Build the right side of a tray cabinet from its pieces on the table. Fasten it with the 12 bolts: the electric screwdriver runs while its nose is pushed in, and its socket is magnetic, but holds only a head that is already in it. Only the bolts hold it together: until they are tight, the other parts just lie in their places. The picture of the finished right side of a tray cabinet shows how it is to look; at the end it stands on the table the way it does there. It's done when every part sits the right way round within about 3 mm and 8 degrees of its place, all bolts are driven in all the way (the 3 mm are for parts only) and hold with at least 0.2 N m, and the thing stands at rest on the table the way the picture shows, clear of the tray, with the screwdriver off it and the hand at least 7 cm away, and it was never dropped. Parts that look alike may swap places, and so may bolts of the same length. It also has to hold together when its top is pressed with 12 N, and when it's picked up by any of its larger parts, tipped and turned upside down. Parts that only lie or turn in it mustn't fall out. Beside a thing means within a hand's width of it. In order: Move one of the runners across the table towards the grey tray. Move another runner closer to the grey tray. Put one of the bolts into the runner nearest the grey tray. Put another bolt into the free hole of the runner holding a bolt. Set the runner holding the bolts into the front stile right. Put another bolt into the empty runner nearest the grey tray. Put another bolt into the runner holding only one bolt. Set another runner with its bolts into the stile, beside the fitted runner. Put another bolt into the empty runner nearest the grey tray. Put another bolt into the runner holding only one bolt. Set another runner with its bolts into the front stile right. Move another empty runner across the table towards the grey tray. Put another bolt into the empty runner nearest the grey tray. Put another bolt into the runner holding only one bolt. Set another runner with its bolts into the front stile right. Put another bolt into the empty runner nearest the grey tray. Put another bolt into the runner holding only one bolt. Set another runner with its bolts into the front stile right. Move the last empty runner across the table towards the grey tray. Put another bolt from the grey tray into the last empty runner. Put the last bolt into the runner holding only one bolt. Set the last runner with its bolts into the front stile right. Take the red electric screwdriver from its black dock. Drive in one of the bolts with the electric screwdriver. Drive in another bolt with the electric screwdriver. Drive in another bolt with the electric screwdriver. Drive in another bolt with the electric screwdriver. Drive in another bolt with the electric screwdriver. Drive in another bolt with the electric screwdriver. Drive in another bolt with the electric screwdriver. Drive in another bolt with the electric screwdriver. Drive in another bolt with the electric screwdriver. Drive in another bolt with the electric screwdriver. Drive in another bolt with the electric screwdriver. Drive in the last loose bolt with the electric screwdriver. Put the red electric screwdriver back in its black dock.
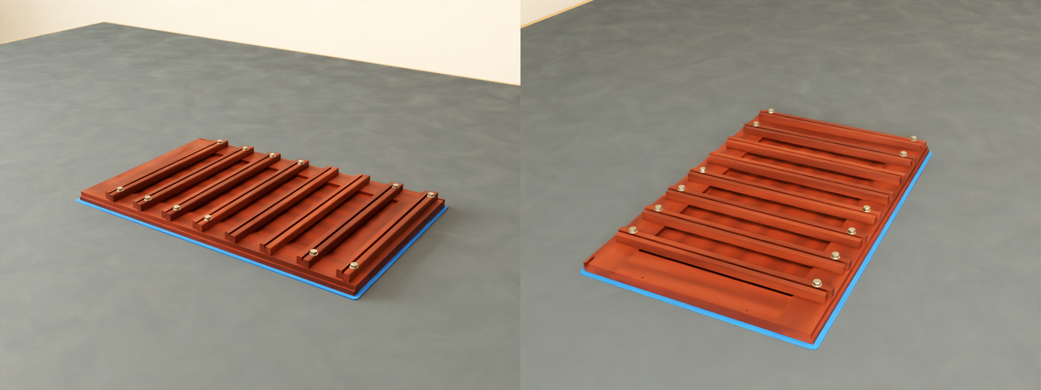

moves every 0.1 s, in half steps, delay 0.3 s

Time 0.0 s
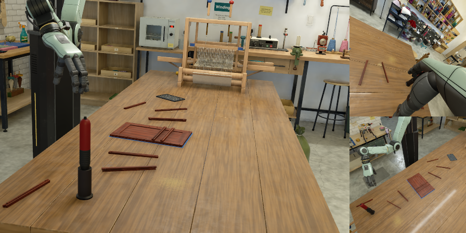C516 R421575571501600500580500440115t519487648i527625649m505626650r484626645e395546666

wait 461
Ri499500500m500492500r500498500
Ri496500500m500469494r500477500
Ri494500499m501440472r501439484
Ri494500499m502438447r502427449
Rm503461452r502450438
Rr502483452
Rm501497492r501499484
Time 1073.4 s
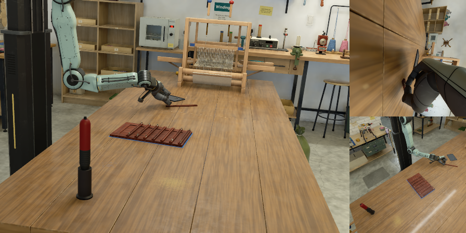C516 R504641785580558516476505597000t522546629i525566631m508552582r486550573e384605741

R497502500498498480500
R499502501496498490500
R499502501497500497500
hold
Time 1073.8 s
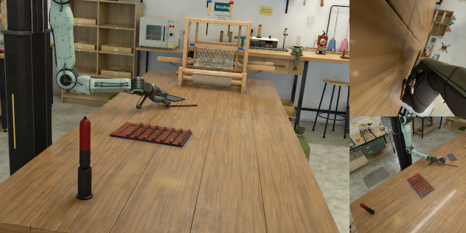C516 R503641785590540518476510597000t522546629i525566631m508552582r486550573e376606741

hold
hold
hold
Ri500498499
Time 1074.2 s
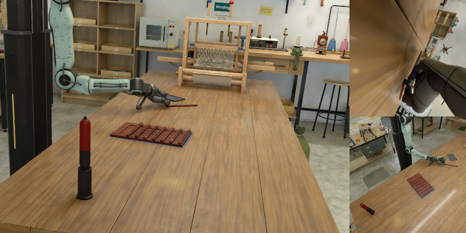C516 R503641785591538518476513596000t522546628i525566631m508552582r486550573e375606741

Rt500501500i500499500
Rt500499500i500501500
hold
Ri500501500
Rt500498500i500502500
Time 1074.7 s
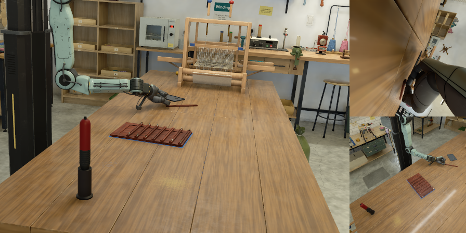C516 R503641785591538518476513596000t522546629i525566631m508552582r486550573e375606741

Rt500497500i500503500
Ri500503500
hold
hold
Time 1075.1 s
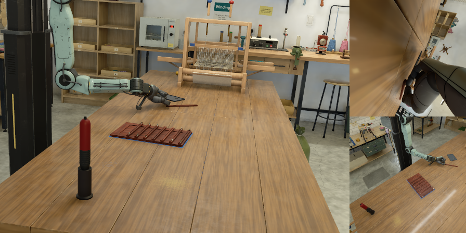C516 R503641785591538518476513596000t522545629i525567631m508552582r486550573e375606741

hold
hold
hold
Ri499501500
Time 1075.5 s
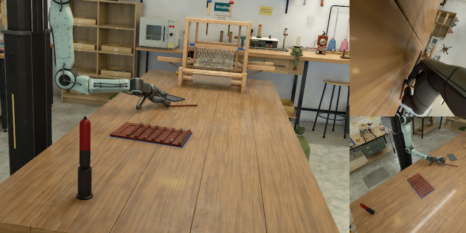C516 R503641785591538518476513596000t522543629i525570631m508552582r486550573e375606741

hold
hold
Rm500500503r500499503
Rm500500505r500499505
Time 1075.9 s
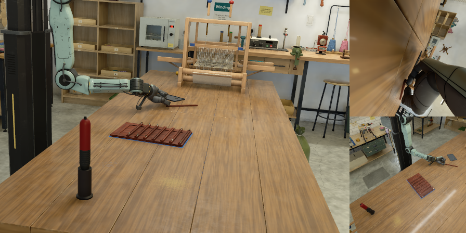C516 R503641785591538518476513596000t522543629i525570631m508552582r486550573e375606741

Rm500500506r500499505
Rr500500504
hold
Rm499500501
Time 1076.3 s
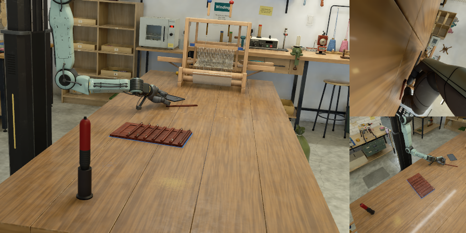C516 R503641785591538518476513596000t522543629i524571631m508552585r487549575e375606741

hold
hold
Rm500500501
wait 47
R500496500
R500484503
R501474507501502507500
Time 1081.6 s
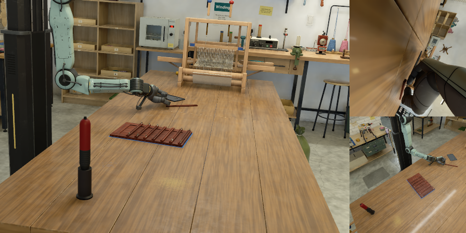C516 R503641785591538518476513596000t522543629i524571631m508552590r487549579e375606741

R501476513505504523500
R502480517508508537500
R505484523507510545500
R506490527506514550500t500499500
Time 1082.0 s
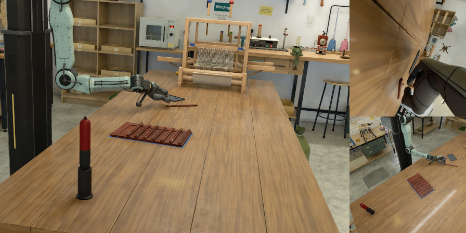C516 R503637786589542517477511597000t522543629i524571631m508552590r487549579e375606741

R505492528504518551500
R504496530504520551500
R504498530502524551500
R505498528500528550500
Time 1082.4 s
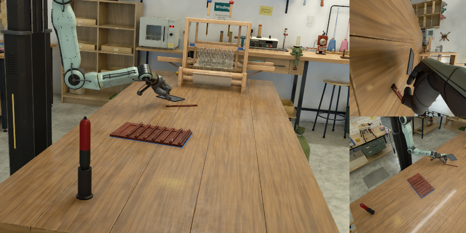C516 R503636791571569512484499599000t522542629i524571631m508552590r487549579e385605742

R505498528497532547500
R504498527498536544500
R504498527495538541500
R506500527492540538500
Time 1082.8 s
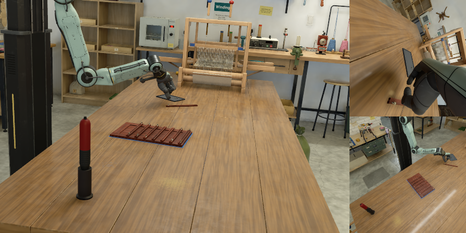C516 R503636797542591501505496600001t522542629i524571631m508552590r487549579e398602746

R506498527492542535500
R506496527492544532500
R506496527491546528500
R506494527490548524500t500499500i500501500
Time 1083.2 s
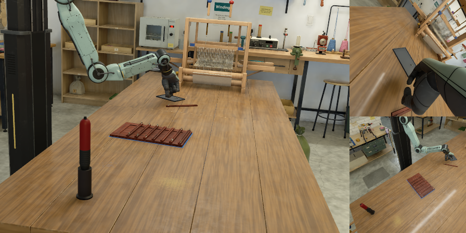C516 R503637803507599487538509592001t522542629i524571631m508552590r487549579e412597754

R505494526488550520500
R508494526488552517500
R508494526488554514500
R508494526488554508500
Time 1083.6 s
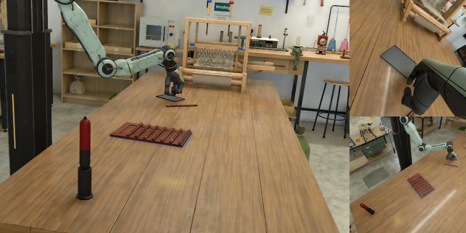C516 R503636808481596481565526571001t522541628i524572631m508552590r487549579e420591761

R506496524489554505500
R508496523489554503500
R508498523487554498500
R506500524489554494500
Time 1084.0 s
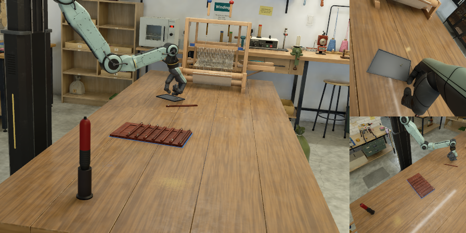C516 R504635814466593484585538537002t522541628i524572631m508552590r487549579e425586769

R505502523490554490500
R507502521490554487500
R505504523490552484500
R505506523493552481500
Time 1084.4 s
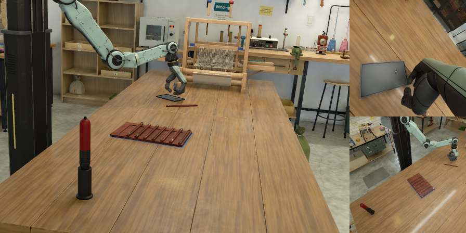C516 R506635818463592491593537501002t522541628i524572631m508552590r487549579e426583774

R505506523493550479500
R505504523494550476500
R505500523496550473500
R505500520498546472500
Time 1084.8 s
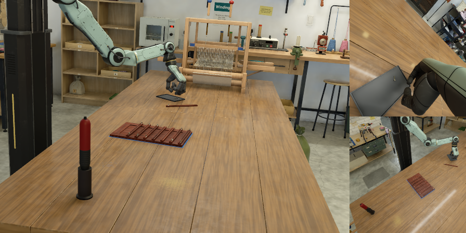C516 R507636824475597499587523457002t522541629i524572631m508552590r487549579e425580782

R501506516498538474500
R500512514499528482500
R501522507499514490500
R501528501
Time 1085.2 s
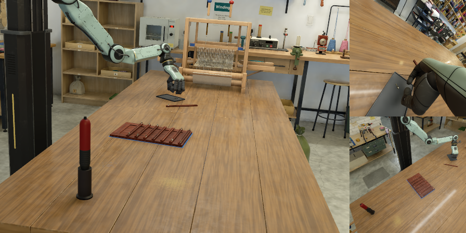C516 R509637828495600502570505429002t522541629i524572631m508552590r487549579e424577788

R499518499500500500500
hold
hold
R500500500
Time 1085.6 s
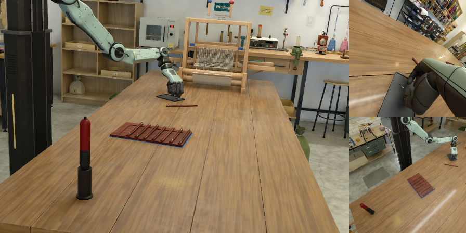C516 R509641829499600502565502424002t522541629i524572631m508552590r487549579e424576790

hold
hold
hold
hold
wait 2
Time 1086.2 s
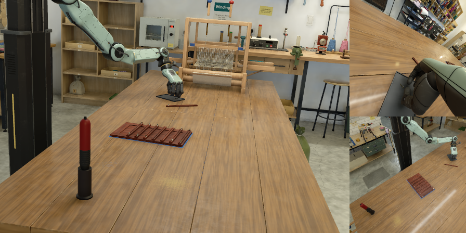C516 R509641829499600502565502424002t522541629i524572631m508552590r487549579e424576790

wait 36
R503502503
R511506509
R515508513
R512512510
R507514504
R501514501
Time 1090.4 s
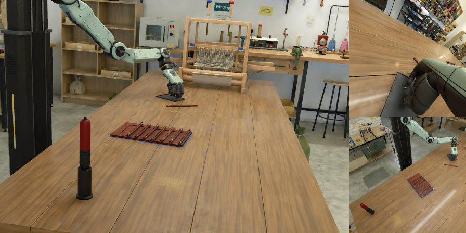C516 R511642831499600502565502424002t522541629i524572631m508552590r487549579e425574791

R500510500
hold
hold
hold
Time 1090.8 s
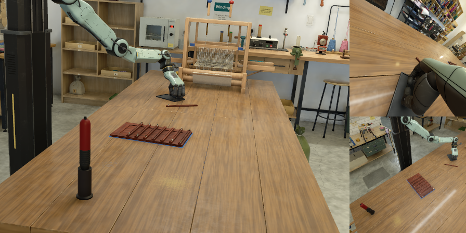C516 R512645832499600502565502424002t522541629i524572631m508552590r487549579e428570794

Ri499500500
hold
hold
hold
hold
Ri499501501
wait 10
Ri499502501
hold
hold
hold
hold
hold
hold
Ri499502502
hold
hold
hold
hold
hold
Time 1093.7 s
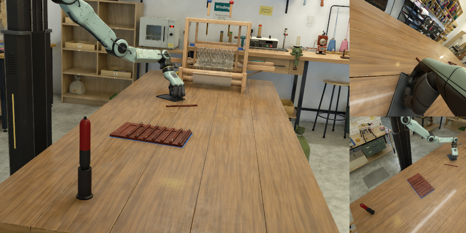C516 R512645832500600502566502425002t522541629i524572631m508552590r487549579e428570794

hold
hold
hold
hold
hold
hold
hold
Ri499502501
hold
hold
hold
hold
hold
hold
hold
hold
hold
hold
hold
hold
hold
hold
hold
hold
hold
hold
hold
hold
hold
hold
Ri499503502
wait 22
R500504500496500498500
R499504501493500496500
R499504501496500496500
hold
Ri499501501
hold
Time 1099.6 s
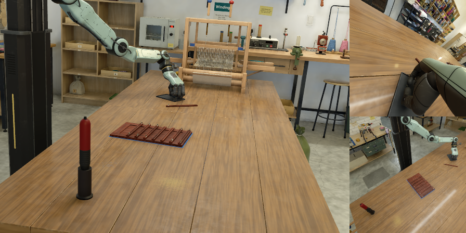C516 R512645832502600499566498424002t522541629i524573631m508552590r487549579e428569795

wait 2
Rt500501500i500499500
hold
Rt501503499i501496499m500500498r500500499
Rt501505498i501495498m500499496r500500496
Rt501505498i501494498
Rt500504498m500500496r500500496
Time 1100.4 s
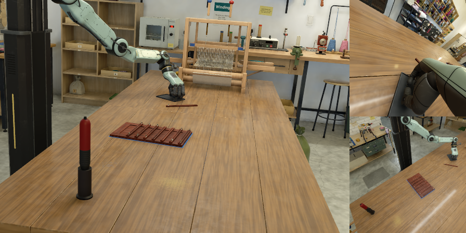C516 R512645832502600499565498424001t522541628i524572631m508552590r487549579e427570795

Rt500502500i500498500m500500496r500500497
Rt500503500i500498500m500500496r500500497
Ri500498500m500500496r500501497
Rt500503499i500497499m500500496r500501497
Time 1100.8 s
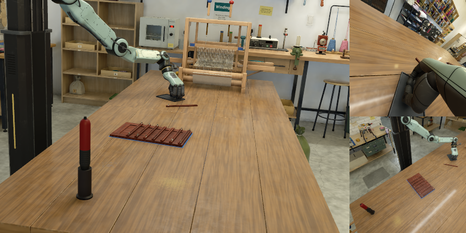C516 R512646832502600499565498424000t523547626i525565629m508552584r487549574e427570795

Rm500500496r500501497
Rt500503499i500497499m500501497r500501497
hold
Rm500502498r500501498
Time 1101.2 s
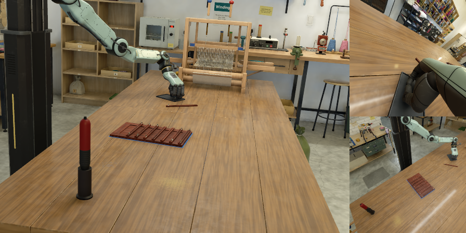C516 R512645832502600499566498424000t523548627i525564629m508552580r486550571e427570795

Rt501504499i501496499r500501499
hold
R499498499
Rt500505498
R500496500i500496498
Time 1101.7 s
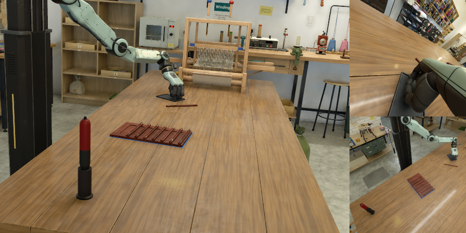C516 R512645832502600499566498424000t523548627i525564629m508554576r486551568e427570795

R500492500
R500492500
hold
hold
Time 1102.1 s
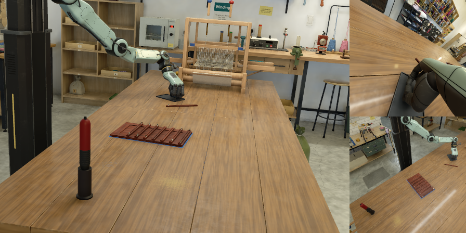C516 R512645832502600499566498424000t523549628i525564630m508554576r486551568e427570795

hold
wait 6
R500494500
R500486497500498503500
R502482496500492508500
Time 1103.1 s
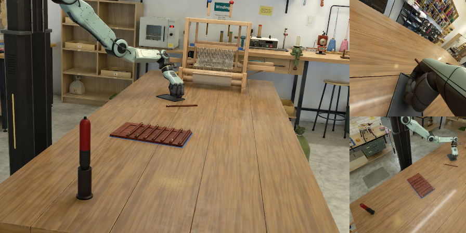C516 R512644832502600499566498424000t522549628i525564630m508554576r486551568e427570794

R503484492501482521500
R506486486502472531500
R509484486503464535500
R509480483505460537500
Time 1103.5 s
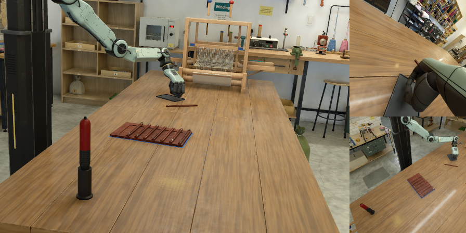C516 R512641831497600499569501428000t522549628i525564630m508554576r486551568e427571794

R507478485508458537500t501505497
R507480485510458534500
R507482485513456529500
R506486483516454526500
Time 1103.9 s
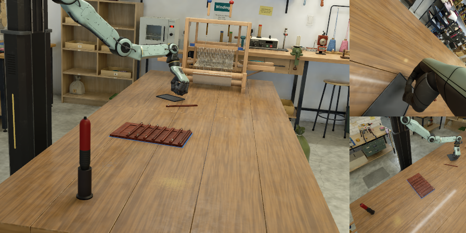C516 R512637828468595497584527453000t522549628i525564630m508554576r486551568e435567789

R507488485518454524500
R507492485518454522500
R509496483522454518500
R509498483525454515500
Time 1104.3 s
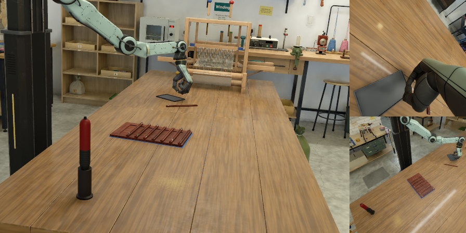C516 R513634825452588493587546483000t522549628i525564630m508554576r486551568e440565785

R509498483525452509500
R508500482527452505500
R508504482530454502500
R509508480530456499500
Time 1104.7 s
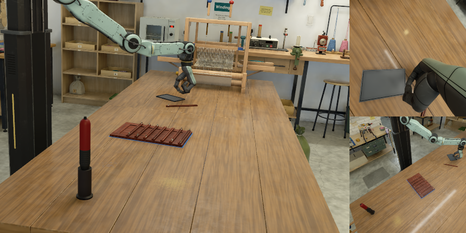C516 R515632821445582488579557522000t522549628i525564630m508554576r486551568e446561779

R509510480528456495500
R510514482531456489500
R510520479533458485500
R512524478532460481500
